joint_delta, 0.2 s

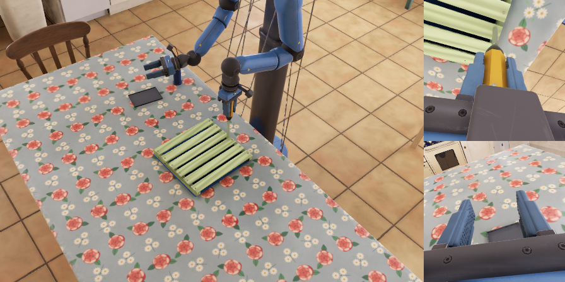R joints -21 -22 86 -108 -38 -60, 449 -211 166, 95 -25 -18, -25 -97 -1, 58. L joints 4 -25 129 -2 -105 -77, 276 234 204, -2 4 -100, -96 -29 0, 29. Torso joints 826. Base. Camera 1008 1289 1414, -35 -58 -74, -86 50 2

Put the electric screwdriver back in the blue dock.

R491500501508492493500 L511499500502501490472 B500463474
